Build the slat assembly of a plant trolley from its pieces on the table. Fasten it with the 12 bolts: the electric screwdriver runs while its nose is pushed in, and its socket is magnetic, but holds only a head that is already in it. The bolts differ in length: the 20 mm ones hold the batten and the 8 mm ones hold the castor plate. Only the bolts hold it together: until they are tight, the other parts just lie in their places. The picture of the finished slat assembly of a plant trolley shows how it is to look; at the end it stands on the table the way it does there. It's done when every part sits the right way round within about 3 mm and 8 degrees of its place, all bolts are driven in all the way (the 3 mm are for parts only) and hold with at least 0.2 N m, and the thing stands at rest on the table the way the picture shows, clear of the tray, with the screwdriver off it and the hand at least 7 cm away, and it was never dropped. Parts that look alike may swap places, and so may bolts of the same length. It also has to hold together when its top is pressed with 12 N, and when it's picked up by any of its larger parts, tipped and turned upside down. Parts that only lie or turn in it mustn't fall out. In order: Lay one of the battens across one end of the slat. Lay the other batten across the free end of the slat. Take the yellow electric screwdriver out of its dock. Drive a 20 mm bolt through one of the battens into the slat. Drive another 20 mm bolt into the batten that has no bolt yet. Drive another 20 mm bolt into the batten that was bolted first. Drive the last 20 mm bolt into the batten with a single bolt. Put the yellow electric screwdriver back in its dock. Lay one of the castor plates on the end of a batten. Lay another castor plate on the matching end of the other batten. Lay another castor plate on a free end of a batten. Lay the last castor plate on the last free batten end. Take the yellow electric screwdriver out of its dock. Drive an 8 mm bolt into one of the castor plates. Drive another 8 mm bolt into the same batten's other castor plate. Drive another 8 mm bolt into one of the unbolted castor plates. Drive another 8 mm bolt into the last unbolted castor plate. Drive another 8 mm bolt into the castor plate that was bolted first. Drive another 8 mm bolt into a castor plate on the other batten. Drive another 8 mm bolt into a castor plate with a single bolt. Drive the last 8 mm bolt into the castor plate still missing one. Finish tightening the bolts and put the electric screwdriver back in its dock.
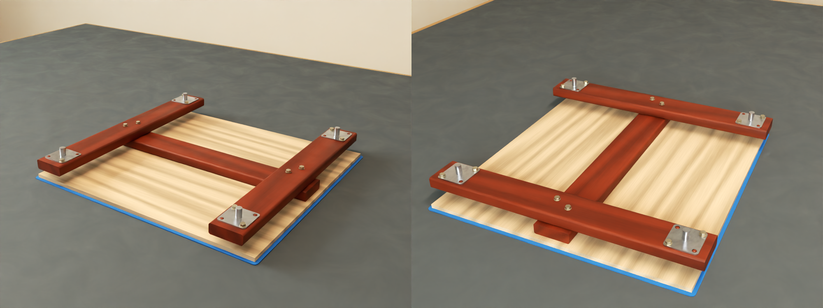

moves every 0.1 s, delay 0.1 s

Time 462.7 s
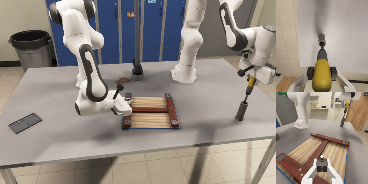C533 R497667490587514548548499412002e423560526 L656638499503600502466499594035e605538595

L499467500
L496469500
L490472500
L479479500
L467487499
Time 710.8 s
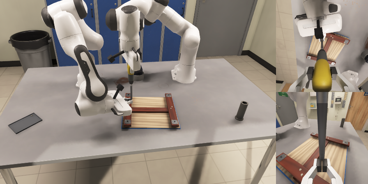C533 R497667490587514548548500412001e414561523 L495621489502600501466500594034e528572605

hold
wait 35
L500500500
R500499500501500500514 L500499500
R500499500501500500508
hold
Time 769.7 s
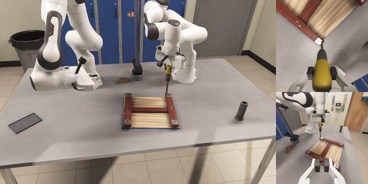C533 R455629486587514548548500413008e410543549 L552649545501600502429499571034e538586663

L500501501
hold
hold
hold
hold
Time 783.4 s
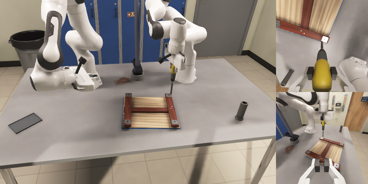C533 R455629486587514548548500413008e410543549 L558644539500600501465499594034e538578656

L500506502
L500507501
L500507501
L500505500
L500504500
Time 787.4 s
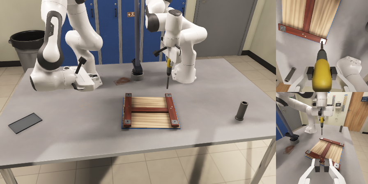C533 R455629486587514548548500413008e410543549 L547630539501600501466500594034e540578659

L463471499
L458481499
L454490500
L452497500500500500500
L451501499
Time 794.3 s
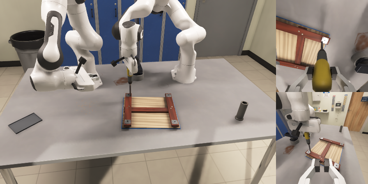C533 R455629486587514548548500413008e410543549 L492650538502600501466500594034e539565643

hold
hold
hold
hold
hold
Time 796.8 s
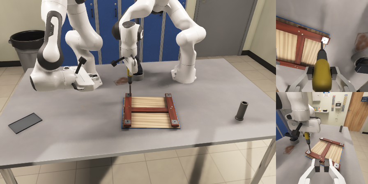C533 R455629486587514548548500413008e410543549 L492650538502600501466500594034e539565643

hold
hold
hold
L500502500
L500500500
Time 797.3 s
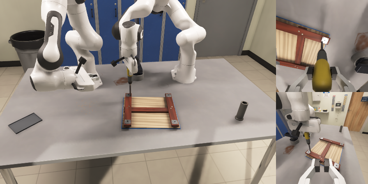C533 R455629486587514548548500413008e410543549 L492650538502600501466500594034e539565643

L500498501
L501497501
L501497501
L500495500
L501491499
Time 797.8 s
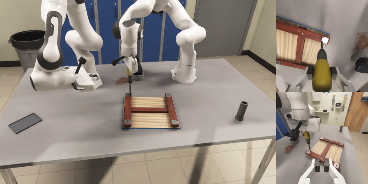C533 R455629486587514548548500413008e410543549 L492649538501600500466500594034e540565643

L504488499
L512484497
L522479494
L533475491
L540474489
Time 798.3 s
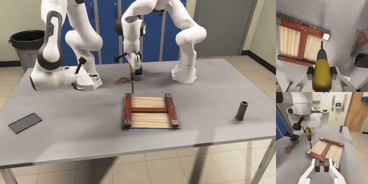C533 R455629486587514548548500413008e410543549 L499641536502600501466500594034e545561644

L544474489
L545474489
L545474488500500499500
L546475488e499504504
L546479488e490510504
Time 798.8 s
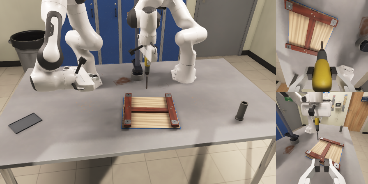C533 R455629486587514548548500413008e410543549 L520629531501600500466500594034e550558646

L547483488
L549489488e487508496
L551494487e486507492
L551498487
L551499487
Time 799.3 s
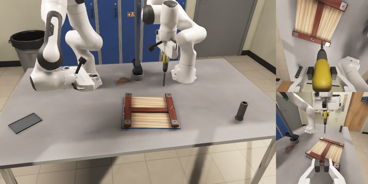C533 R455629486587514548548500412008e410543549 L545621525501600501466500594034e545562645

L551500487
L551501487
L552501487
L551500487
L551499487
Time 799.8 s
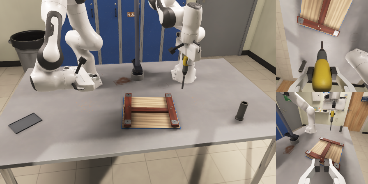C533 R455629486587514548548500412008e410543549 L575622518501600501466499594034e546555633

L551499487
L551499486e514484472
L551499486
L551499486
L551498486
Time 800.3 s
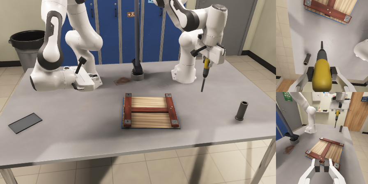C533 R455629486587514548548500412008e410543549 L602621512501600501466499594034e553547617

L551496486e526486473
L550495486
L550494486499500500500
L550492486
L551492487e539490480
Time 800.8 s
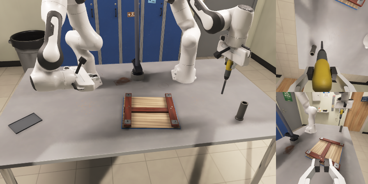C533 R455629486587514548548500413008e410543549 L626620506501600501466499594034e565542606

L550492487
L546495488
L539498489
L527505492
L515510495
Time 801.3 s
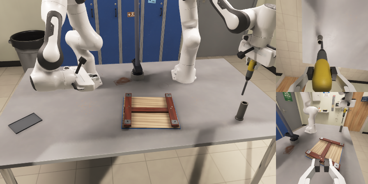C533 R455629486587514548548500413008e410543549 L653618500501600501466500594034e590538597

L505510497
L501508499
hold
L500501500
hold
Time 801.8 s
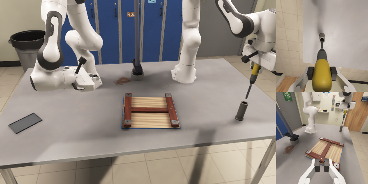C533 R455629486587514548548500413008e410543549 L655622499501600500466500594034e592538596

hold
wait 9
L500500500
L500503500
L501508501
L501515501
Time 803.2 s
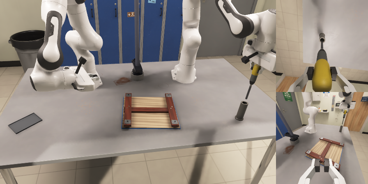C533 R455629486587514548548500413008e410543549 L655624499501600500466500594034e593538596

L501522501
L500528501
L500532500
L500533500
L500534500
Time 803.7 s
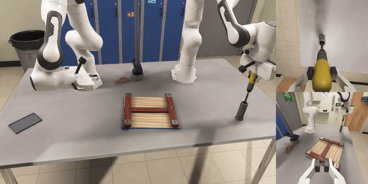C533 R455629486587514548548500413008e410543549 L656639499501600501466500594034e604538595

L499533499e532506497
L499530499
L499522499
L500515500
L500509500
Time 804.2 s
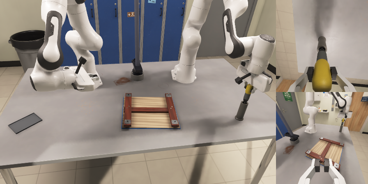C533 R455629486587514548548500413008e410543549 L655652499501600500466500594034e616541594

L500507501
L500505500
L500505500
L500504500
L500503500e501501497
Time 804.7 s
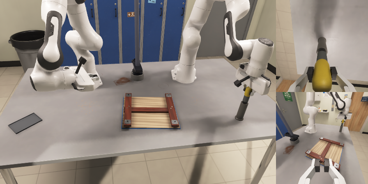C533 R455629486587514548548500413008e410543549 L655656499502600500466500594034e621543594

hold
hold
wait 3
L499501500500500500522
hold
hold
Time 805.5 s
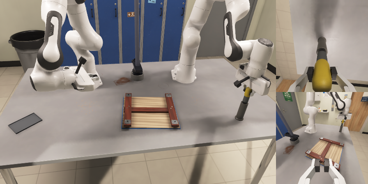C533 R455629486587514548548500413008e410543549 L655656499502600501467500594047e620542593

hold
hold
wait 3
L500497500
L500491500
L500481500
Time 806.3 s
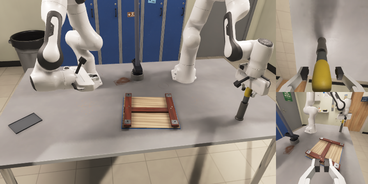C533 R455629486587514548548500413008e410543549 L655656499502600501466500594056e620542593

L501471500
L501468499
L501473499
L500483500
L500492500
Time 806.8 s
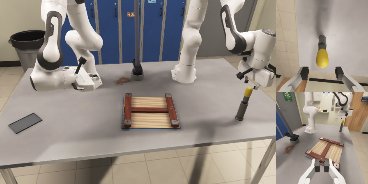C533 R455629486587514548548500413008e410543549 L655642499502600500467500594056e607539595

L500498500
hold
hold
hold
hold
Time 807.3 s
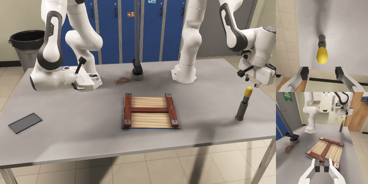C533 R455629486587514548548500413008e410543549 L655641499502600501466500594056e607539595

hold
hold
hold
hold
hold
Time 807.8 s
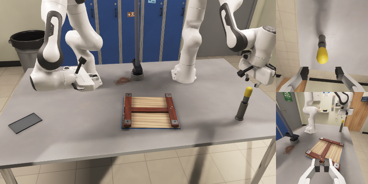C533 R455629486587514548548500413008e410543549 L655641499502600501466500594056e607539595

done
